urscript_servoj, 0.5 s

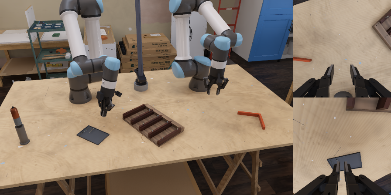R joints 12 -8 139 137 106 69, 395 -277 863, 14 -25 -96, 85 53 -1, 10. L joints -8 -15 126 112 89 -23, 430 330 951, 0 0 -100, -26 -97 0, 40. Camera 1469 -268 1615, -83 18 -53, 20 98 1
servoj([0.2139, -0.1350, 2.4312, 2.3906, 1.8450, 1.2115]) # right
rq_move(225) # right
servoj([-0.1318, -0.2630, 2.2071, 1.9531, 1.5533, -0.3933]) # left
rq_move(135) # left

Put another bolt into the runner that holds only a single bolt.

servoj([0.2097, 0.1642, 2.6392, 3.1197, 2.1386, 1.0054]) # right
